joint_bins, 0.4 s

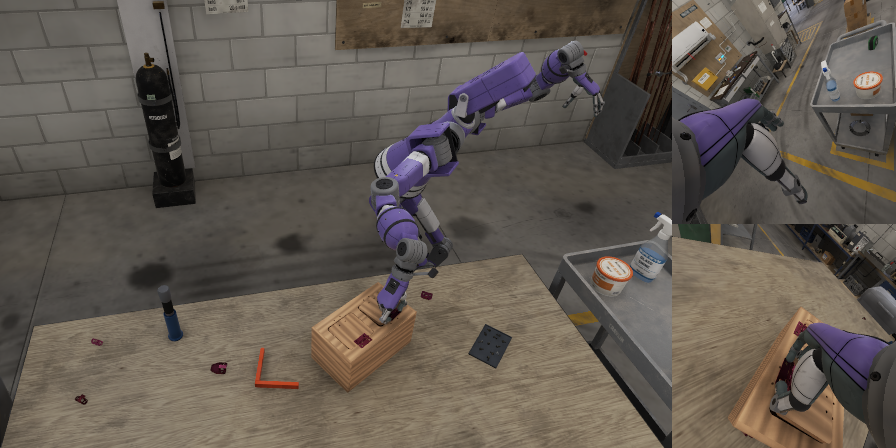R joints 143 106 -106 63 57 -77 65, 226 -795 172, 9 12 -99, -23 -96 -14, 21, tips 17 22 107, 17 72 108, 6 44 66, -10 42 58. L joints 128 57 -43 106 80 -115 40, 463 281 480, 0 1 -100, -100 0 0, 96, tips 15 12 123, 21 -106 124, 4 -106 125, -13 -107 122. Torso joints 397. Base. Camera 571 -1772 1386, -38 66 -64, 85 52 3

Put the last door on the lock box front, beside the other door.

124 132 125 138 118 133 140 18 128 128 128 128 128 128 128 128 128 128 128 128 128 128 128 128 128 128 128 255 128 128 128 128 128 128 128 128 128 128 128 128 128 128 128 128
